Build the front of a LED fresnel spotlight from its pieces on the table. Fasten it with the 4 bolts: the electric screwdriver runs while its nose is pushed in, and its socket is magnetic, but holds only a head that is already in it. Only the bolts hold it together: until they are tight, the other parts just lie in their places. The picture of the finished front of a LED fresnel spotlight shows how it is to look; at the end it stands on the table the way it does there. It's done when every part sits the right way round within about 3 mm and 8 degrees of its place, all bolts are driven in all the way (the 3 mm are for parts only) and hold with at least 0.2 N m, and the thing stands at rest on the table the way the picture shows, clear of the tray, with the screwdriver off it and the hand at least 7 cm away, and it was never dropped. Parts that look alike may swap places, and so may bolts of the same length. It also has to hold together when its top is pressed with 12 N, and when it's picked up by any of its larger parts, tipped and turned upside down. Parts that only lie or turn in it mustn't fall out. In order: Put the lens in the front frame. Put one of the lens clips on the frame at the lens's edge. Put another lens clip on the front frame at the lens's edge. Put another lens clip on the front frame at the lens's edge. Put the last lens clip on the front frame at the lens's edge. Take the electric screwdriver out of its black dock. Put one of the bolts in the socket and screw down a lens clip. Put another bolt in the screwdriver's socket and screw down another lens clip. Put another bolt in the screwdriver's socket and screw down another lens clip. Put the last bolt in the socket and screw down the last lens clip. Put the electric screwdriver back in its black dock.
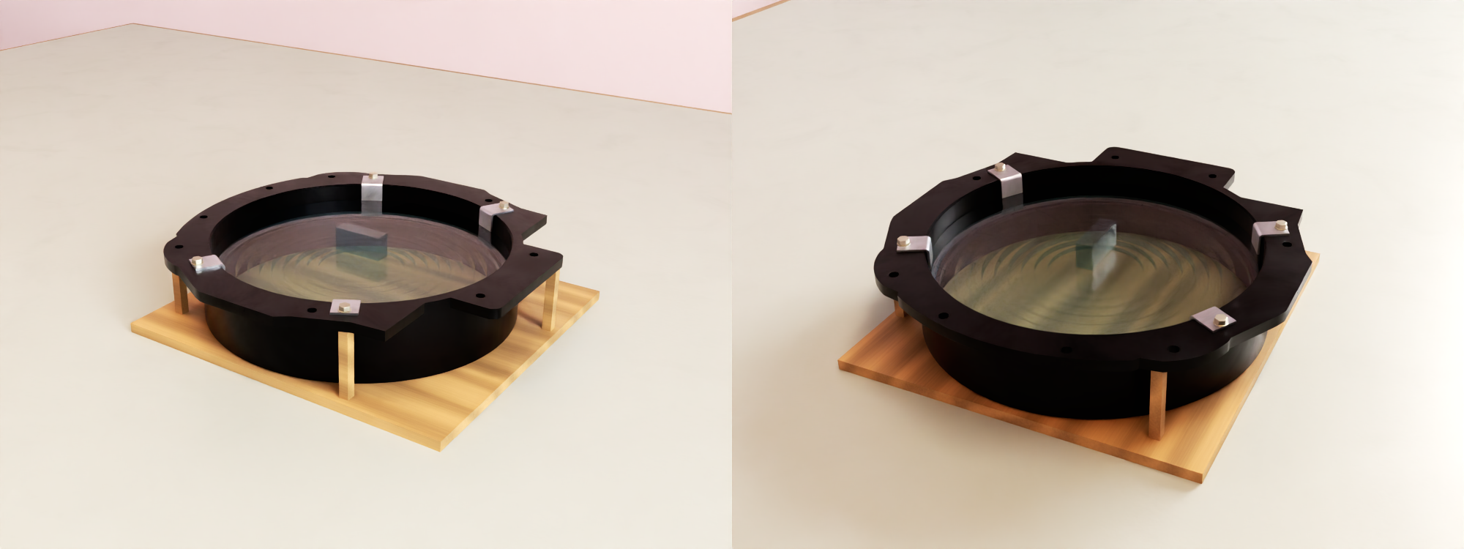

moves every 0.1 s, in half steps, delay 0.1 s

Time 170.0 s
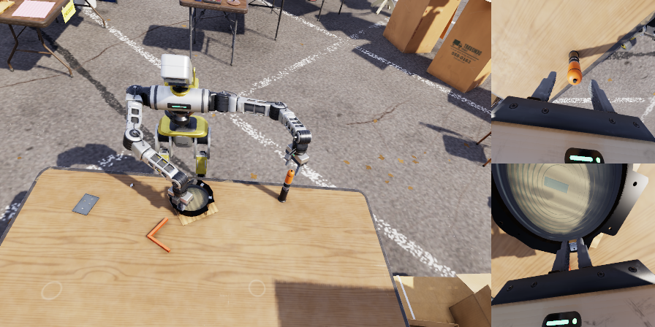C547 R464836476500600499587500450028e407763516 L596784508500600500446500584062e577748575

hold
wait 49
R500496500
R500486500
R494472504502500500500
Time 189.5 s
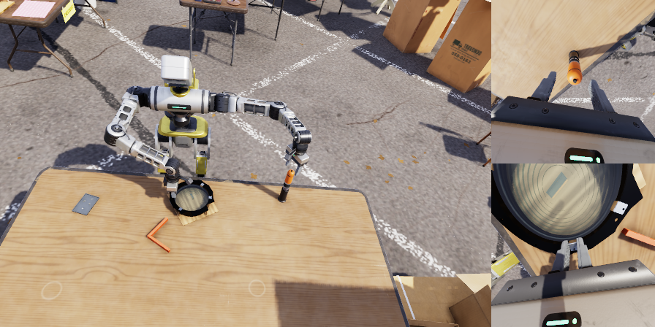C547 R453836496500600500500500400026e388757515 L596784508500600500446500584062e577747575

hold
hold
hold
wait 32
R500496500
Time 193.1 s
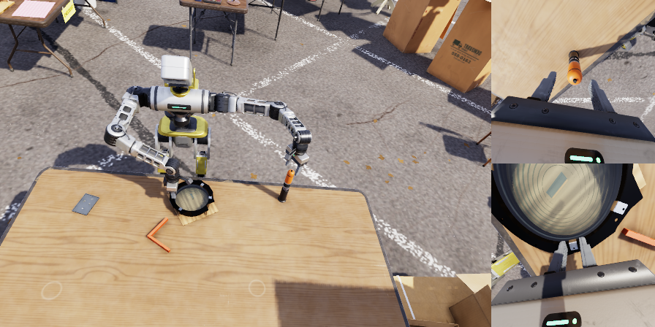C547 R453836495500600500500500400024e388757515 L596784508500600500446500584062e577747575

R500486500
R492472500500500500503
R472458495
R446456492500500500495
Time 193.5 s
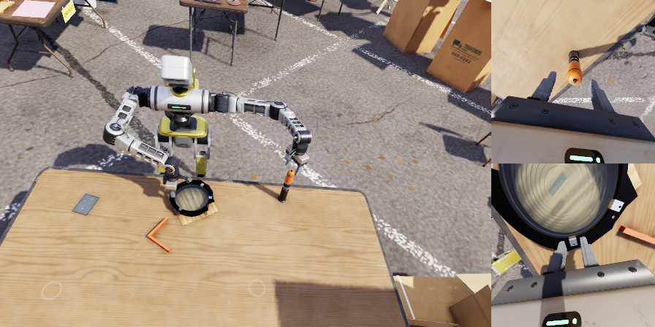C547 R452832495500600500500500400027e387755515 L596784508500600500446500584062e577747575

R416472487
R397490486
R387500485
R387498485500500500497
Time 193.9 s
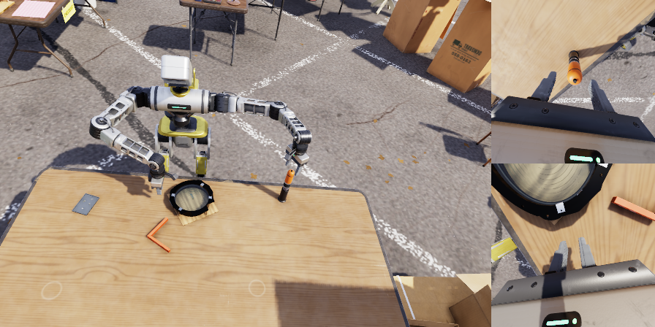C547 R433827493500600500500500400022e372751519 L596784508500600500446500584062e577747575

R387498485500500500507e420492541
R387498485
R389496483
R387496483500500502497
